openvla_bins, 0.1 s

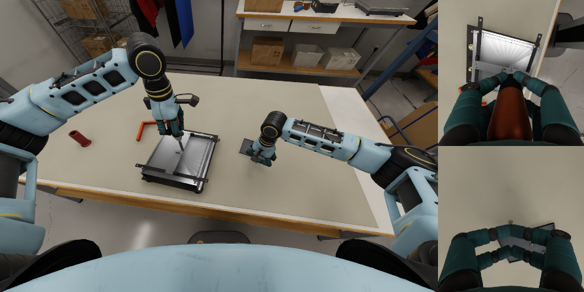R 175 58 642, 1 56 83, -77 -52 36, 0, tips 19 -4 108, 19 4 108, -19 6 109, -19 -6 109. L -141 -50 470, 1 58 82, 0 82 -58, 7, tips 21 11 128, 19 -12 130, -19 -3 129, -19 7 130. Base. Head 0 55. Camera 623, 0 -57 -82

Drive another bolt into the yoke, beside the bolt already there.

129 131 124 128 146 155 0 128 128 128 128 128 128 128 128 128 128 128 128 128 128 128 128 128 128 0 128 128 128 128 128 128 128 128 128 128 128 128 128 128 128 128 128
